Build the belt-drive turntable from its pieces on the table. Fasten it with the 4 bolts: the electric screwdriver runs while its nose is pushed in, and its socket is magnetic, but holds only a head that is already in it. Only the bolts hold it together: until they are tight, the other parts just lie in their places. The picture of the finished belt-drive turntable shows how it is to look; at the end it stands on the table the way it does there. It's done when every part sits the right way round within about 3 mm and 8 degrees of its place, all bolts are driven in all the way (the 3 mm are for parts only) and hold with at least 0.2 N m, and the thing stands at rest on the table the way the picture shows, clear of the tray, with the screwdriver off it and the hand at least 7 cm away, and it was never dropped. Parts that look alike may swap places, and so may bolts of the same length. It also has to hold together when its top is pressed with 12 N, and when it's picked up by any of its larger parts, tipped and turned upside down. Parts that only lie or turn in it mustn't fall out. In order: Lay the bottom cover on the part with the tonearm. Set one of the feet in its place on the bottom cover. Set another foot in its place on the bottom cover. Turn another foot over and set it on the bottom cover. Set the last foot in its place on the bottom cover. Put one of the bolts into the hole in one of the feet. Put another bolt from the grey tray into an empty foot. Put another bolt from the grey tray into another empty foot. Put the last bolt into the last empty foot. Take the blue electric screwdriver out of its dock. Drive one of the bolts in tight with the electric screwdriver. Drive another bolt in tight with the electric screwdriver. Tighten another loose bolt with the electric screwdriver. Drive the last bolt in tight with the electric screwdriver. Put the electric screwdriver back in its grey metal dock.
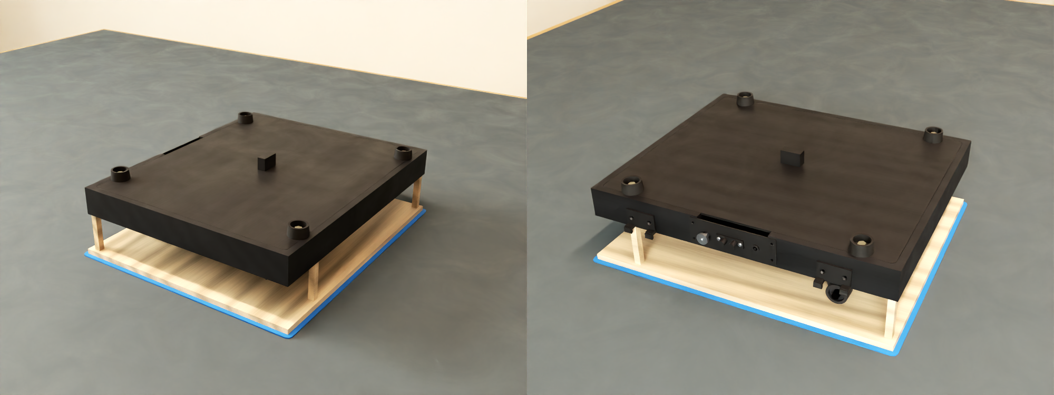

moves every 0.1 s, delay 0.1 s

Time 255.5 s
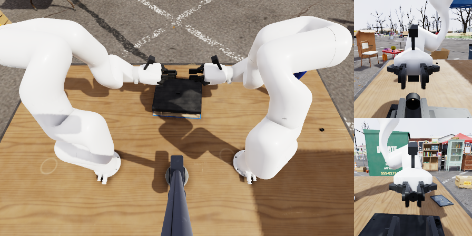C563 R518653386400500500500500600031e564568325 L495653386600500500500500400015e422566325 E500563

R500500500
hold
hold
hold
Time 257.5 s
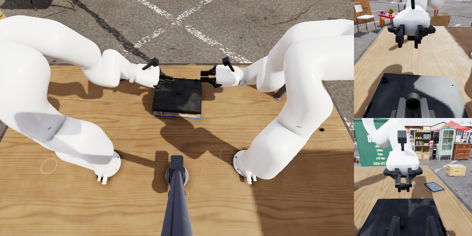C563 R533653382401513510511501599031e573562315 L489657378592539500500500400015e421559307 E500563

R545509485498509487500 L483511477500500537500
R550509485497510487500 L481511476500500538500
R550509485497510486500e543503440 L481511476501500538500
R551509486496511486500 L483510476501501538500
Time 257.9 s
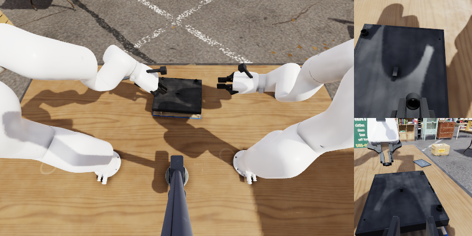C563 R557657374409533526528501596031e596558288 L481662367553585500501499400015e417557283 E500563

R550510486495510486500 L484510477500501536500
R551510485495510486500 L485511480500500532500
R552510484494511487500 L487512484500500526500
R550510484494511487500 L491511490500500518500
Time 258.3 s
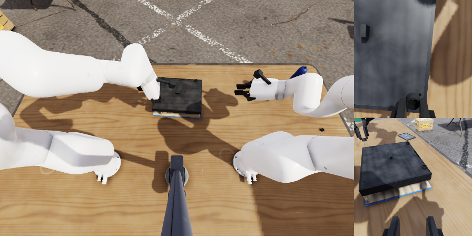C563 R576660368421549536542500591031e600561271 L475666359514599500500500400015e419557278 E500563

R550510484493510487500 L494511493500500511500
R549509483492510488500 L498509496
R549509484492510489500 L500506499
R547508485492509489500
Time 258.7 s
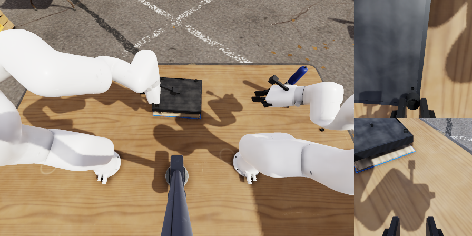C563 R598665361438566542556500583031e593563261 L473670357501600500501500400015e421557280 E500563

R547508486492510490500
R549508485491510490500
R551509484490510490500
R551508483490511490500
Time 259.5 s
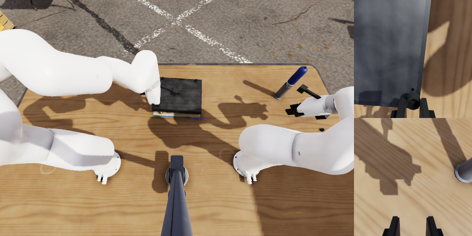C563 R640672347473590535579500561031e587559270 L473671357501600500500500400015e422557280 E500563

R551509483488511493500
R550510483488511493500
R549510482488511493500
R547509483488510493500
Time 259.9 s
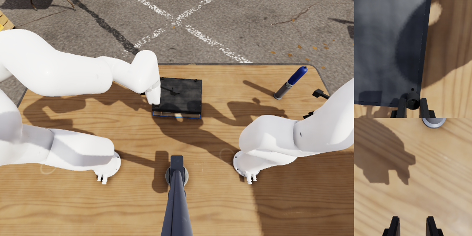C563 R662676340487597522588501548031e591557286 L473671357501600500500500400015e422557280 E500563

R546509483489510494500
R544510485489510495500
R541512486489509495500
R531514490492506496500
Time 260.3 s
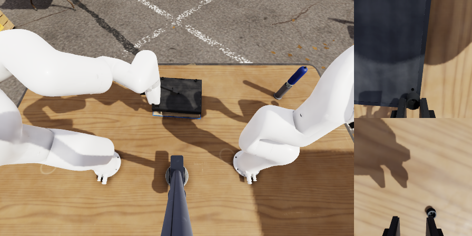C563 R682680332497600507594500534031e597560304 L473671357501600500500500400015e422557280 E500563

R520514493495504498500
R510511496
R503508501499501499500
R501504500
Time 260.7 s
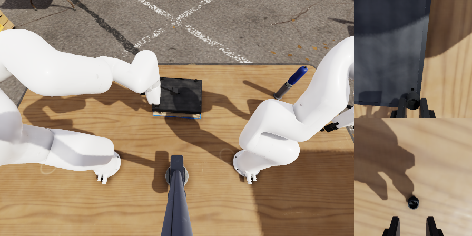C563 R689685330499600500596500529031e603565316 L473671357501600500500500400015e422557280 E500563

hold
hold
R499500500
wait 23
L500501500
L500504500
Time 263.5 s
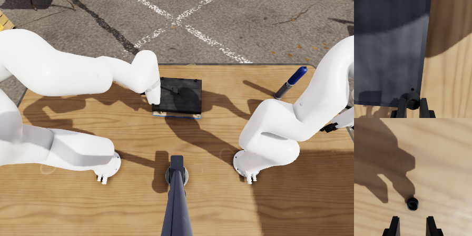C563 R689686330500600500596500529031e603565317 L473671357501600500500500400015e422557280 E500563

L499506500
L499506500
L500505501500500500500
L500505500
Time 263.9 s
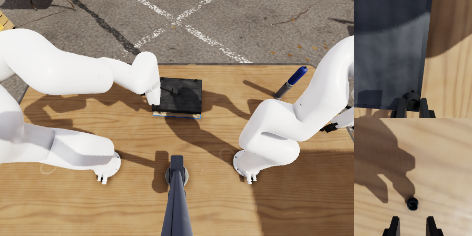C563 R689686330500600500596500529031e603565317 L473673357501600500500500400015e422557282 E500563

L500505500
L500505500
L500504500
L500503500
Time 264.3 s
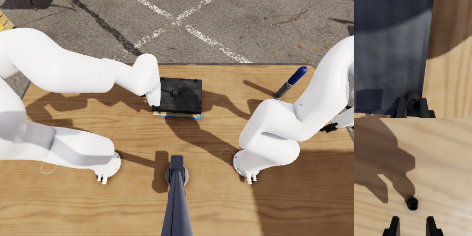C563 R689686330500600500596500529031e603565317 L473675357500600500500500400015e422557284 E500563

hold
L500502500
hold
L500502500
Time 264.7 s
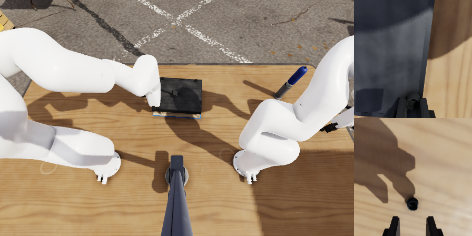C563 R689686330500600500596500529031e603565317 L473676357500600500501500400015e423557285 E500563

hold
L500500500
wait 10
L500500500500500500514
L500500500500500500507
hold
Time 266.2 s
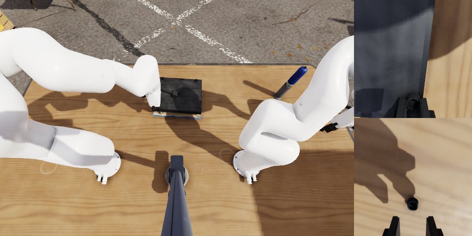C563 R689686330500600500596500529031e603565317 L473676357500600500500500400015e423557285 E500563

hold
hold
L500498500
L500496500
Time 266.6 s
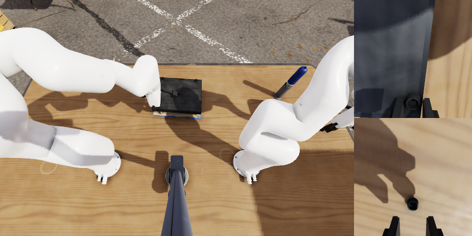C563 R689686330500600500596500529031e603565317 L473676357500600500500500400022e423557285 E500563

L500491500
L500487500
L501486501
L500488500
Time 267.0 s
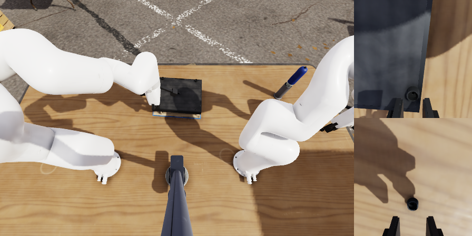C563 R689686330500600500596500529031e603565317 L473672357501600500500500400022e422557282 E500563

L499493499
L500497500
hold
hold
hold
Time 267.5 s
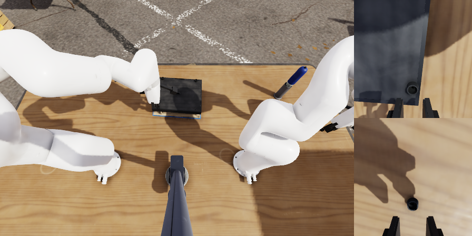C563 R689686330500600500596500529031e603565317 L473670357500600500500500400022e421557279 E500563

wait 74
R500502500 L499499501
R500504500 L498497502
R500509500 L493495508500498500488
R500514500 L486495515500495500500
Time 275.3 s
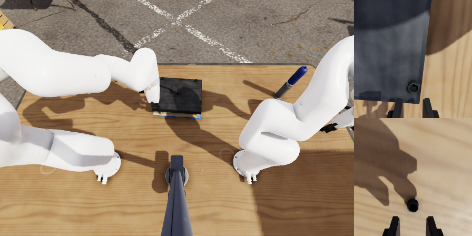C563 R689687330500600500596500529031e604566317 L472669357500600500501500400022e421557279 E500563

R499517500 L479497522500493500500
R500514500 L474501526500492500500
R500510500 L469504530500490500500
R500505501 L467505533500489500500
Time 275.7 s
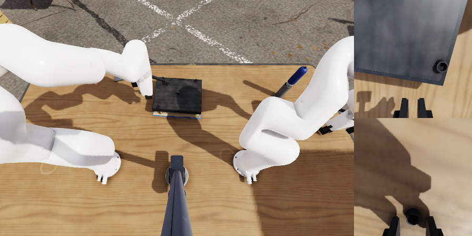C563 R689693330500600500596500528031e607568320 L462668367500600500512500401010e421557282 E500563

R500502501500500500470 L466505535500489500500
L465505534500489500500
L465504534500489501500
L466504534500489501500
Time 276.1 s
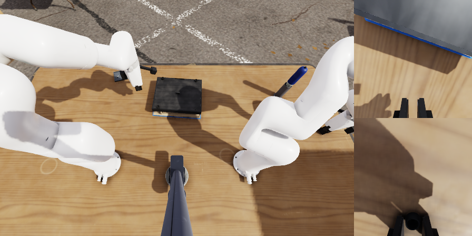C563 R689694330500600500596500529017e607569321 L447670382501600499528499404010e421557293 E500563

L466505534501489500500
L465506535501488500500
L466506535500488500500
L466505536500489500500
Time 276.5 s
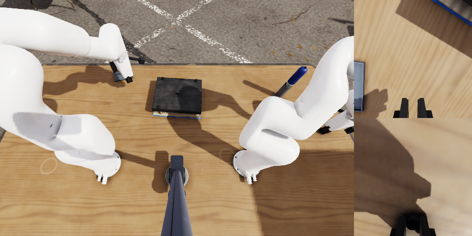C563 R689694330500600500596500529016e607569321 L432673397500600500544499410010e418558305 E500563

L467504535501489500500
L470504534501490500500
L472504533500491501500
L473504529500491501500
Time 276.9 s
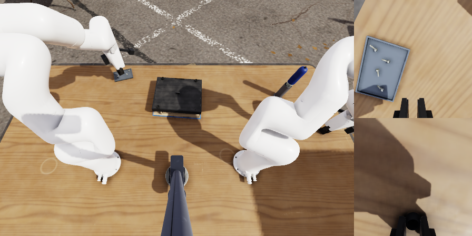C563 R689694330500600500596500529016e607569321 L418675412501600500558499418010e415562318 E500563

L479503523501493500500
L485502515501495500500
L494501507
hold
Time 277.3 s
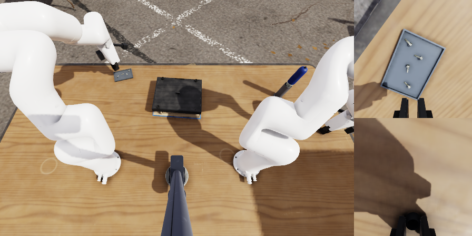C563 R689694330500600500596500529016e607569321 L410676421500600500565500424010e412567326 E500563

L499500501
L501500500500500500500
hold
hold
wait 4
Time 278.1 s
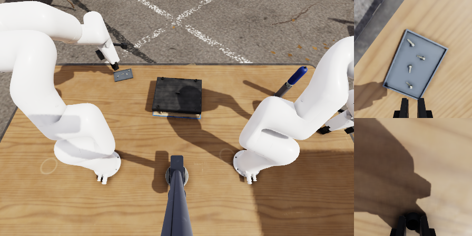C563 R689694330500600500596500529016e607569321 L410676421500600500565500424010e412567326 E500563

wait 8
R500497500
R499493501500499500500
R493487504500497500500
R485484509500494500500
R474486516500490500500
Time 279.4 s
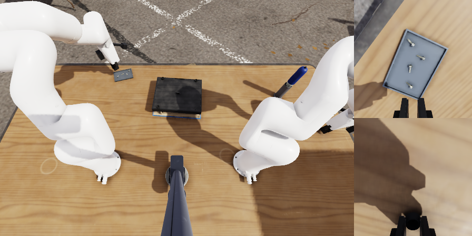C563 R688691331500600500595500530016e605567319 L410676421500600500565500424010e412567326 E500563

R464490520500486500500
R458493523499484500500
R460492522500484500500
R458493523500483501500
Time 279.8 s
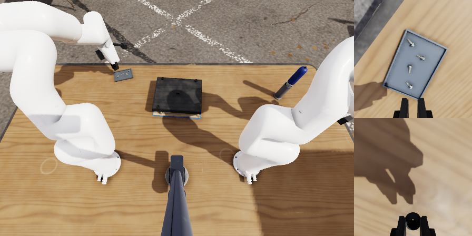C563 R672686340501600500586499551016e595560306 L410676421500600500565500424010e412567326 E500563

R457494522500483501500
R454494523500482501500
R452494521500481500500
R452494518500482500500
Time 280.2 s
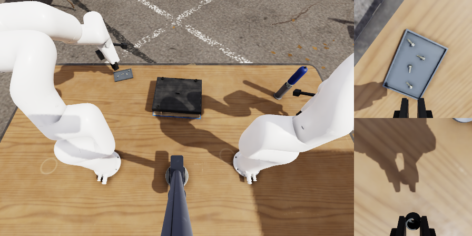C563 R655683349500600500572500569016e592558296 L410676421500600500565500424010e412567326 E500563

R450492517500481501500
R448492516500480501500
R447493515500480500500
R449494513500481500500
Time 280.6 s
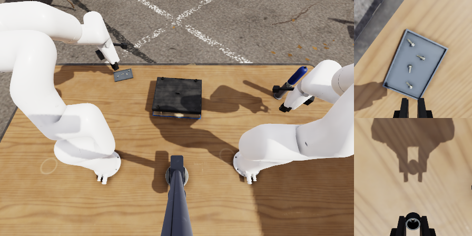C563 R633680357500600501549499587016e589557284 L410676421500600500565500424010e412567326 E500563

R448493512500480501500
R450494508499482501500
R451494506499483501500
R449494505500483501500
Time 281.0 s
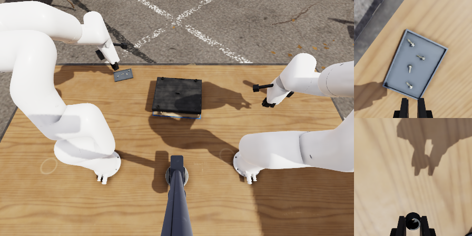C563 R611677361501600500523500597016e589558277 L410676421500600500565500424010e412567326 E500563

R449494504500485501500
R447494503500488500500
R446494501500491500500
R446494499500495501500
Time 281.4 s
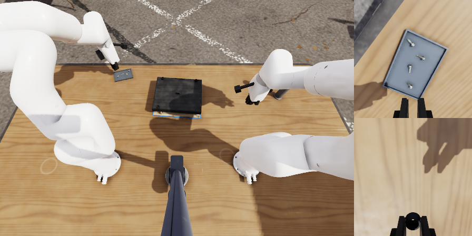C563 R589675363501600500500500600016e590559273 L410676421500600500565500424010e412567326 E500563

R449494498500498501500
R449494497500499501500
R449494495
R449494492
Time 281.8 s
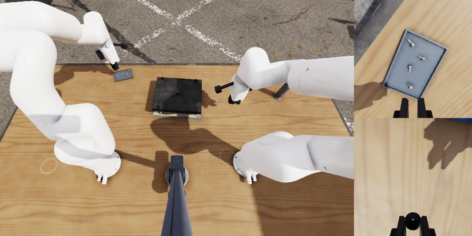C563 R566672362501600500495500600016e590559273 L410676421500600500565500424010e412567326 E500563

R449493491
R449493489
R452494488
R454496488
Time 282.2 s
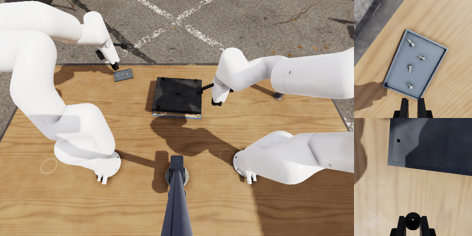C563 R544669358500600500495500600016e589558276 L410676421500600500565500424010e412567326 E500563

R459499489
R470503492
R481506495
R492507499
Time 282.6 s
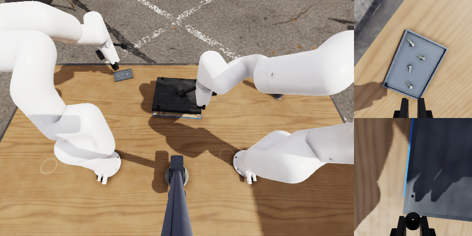C563 R526669353500600500495500600016e585557281 L410676421500600500565500424010e412567326 E500563

R498506500
R500504500
R501502500
hold
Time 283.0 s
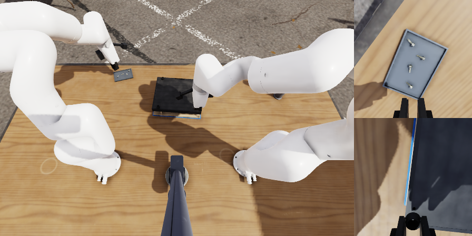C563 R524671353500600500495500600016e583557283 L410676421500600500565500424010e412567326 E500563

hold
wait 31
R500502500
R500504500
R501505500
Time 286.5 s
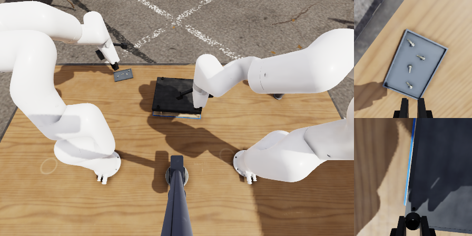C563 R524672353500600500495500600016e583557284 L410676421500600500565500424010e412567326 E500563

R501505501
R501506500
R500506500
R500505501
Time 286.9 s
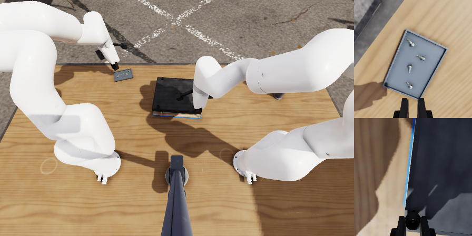C563 R525674353500600500495500600016e582557285 L410676421500600500565500424010e412567326 E500563

R500505500
R501504500
R500504500
hold
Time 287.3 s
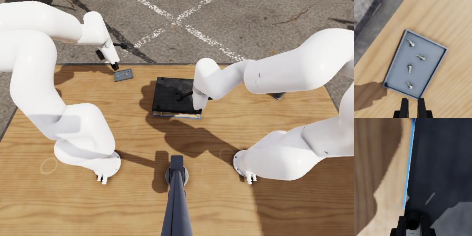C563 R525676353500600500495500600016e581557286 L410676421500600500565500424010e412567326 E500563

R500502500
R500501500
R500502500
R500502500
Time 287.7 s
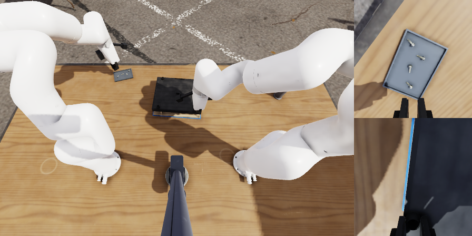C563 R525677353500600500495500600016e581557287 L410676421500600500565500424010e412567326 E500563

R500500500
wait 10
R500500500500500500514
R500500500500500500506
hold
hold
hold
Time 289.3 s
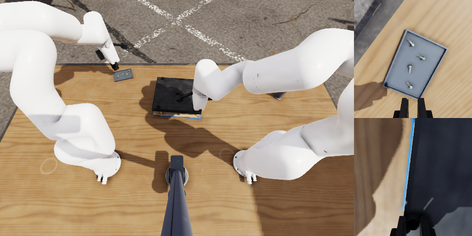C563 R525677353500600500495500600016e581557287 L410676421500600500565500424010e412567326 E500563

hold
hold
hold
R500499500
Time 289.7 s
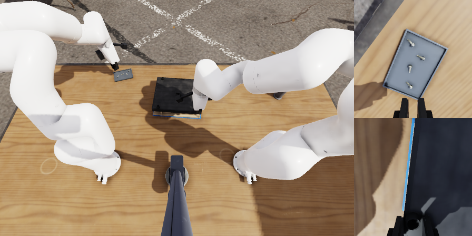C563 R525677353500600500495500600022e581557287 L410676421500600500565500424010e412567326 E500563

R500497500
R500493500
R500488500
R500486501
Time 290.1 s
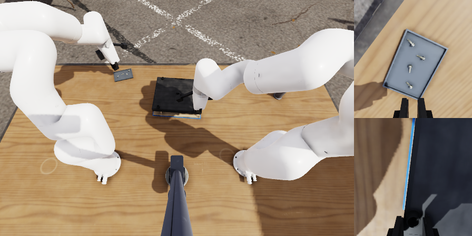C563 R525676353500600500495500600022e582557286 L410676421500600500565500424010e412567326 E500563

R499487501
R500491500
R499494500
R500498500
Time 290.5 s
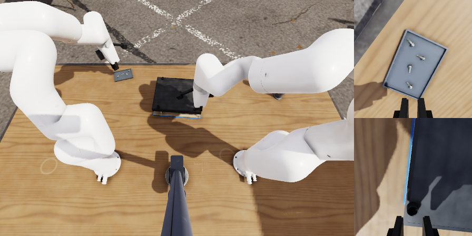C563 R525670353500600500495500600022e584557283 L410676421500600500565500424010e412567326 E500563

hold
hold
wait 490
R501499500 L500498500
R502497501 L500494500
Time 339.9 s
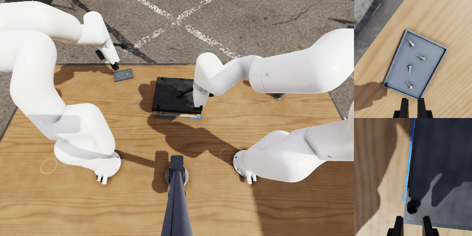C563 R525670353500600500495500600022e584557283 L410676421500600500565500424010e412567326 E500563

R507494504500501500500 L501490500500503500500
R516491507 L502488501501508499500
R527491511500502500500 L504490501501515498500
R536493513500503500500 L504496500501522497500
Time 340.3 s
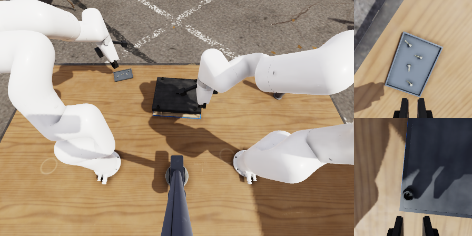C563 R530667355500600500496500600022e586557280 L411672421501600501559500419010e412566325 E500563

R543495516500504500500 L506502500501530496500
R547496517500503500500 L507506502501534496500
R549498517499503499500 L507508502501535495500
R550497519500504500500 L508508501500536495500
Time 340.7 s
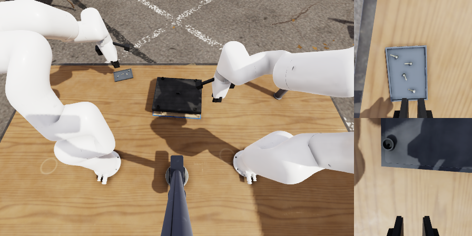C563 R548665362499600500501500600022e589558276 L413673422507600501518499402010e410566325 E500563

R552497519500504500500 L507508501500536495500
R550498518500504499500 L509508501499535495500
R547498517500504499500 L506509500499534495500
R547498517500504499500 L507508501498535495500
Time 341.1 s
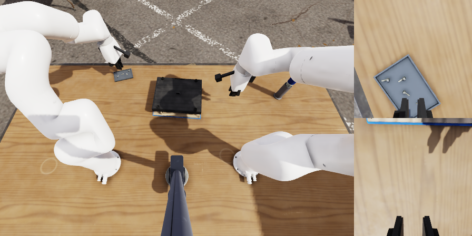C563 R570664370500600500507500600022e589558275 L417676422513599495465500406010e407569329 E500563

R545497518501503499500 L507509500497536496500
R539499515500502499500 L507508501497536497500
R533499512500503500500 L507509501496536497500
R521499508 L507511501496532497500
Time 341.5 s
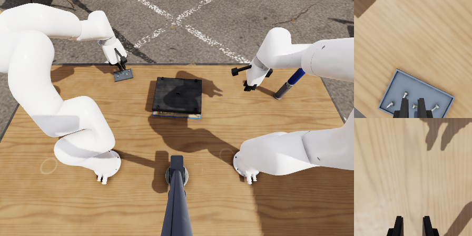C563 R588663377500600500511500599022e588557280 L420680422513598483422500438010e404574335 E500563

R511499504 L505513501497526498500
R503499502 L504514500498518499500
L503513500499511500500
R500500500 L500510501
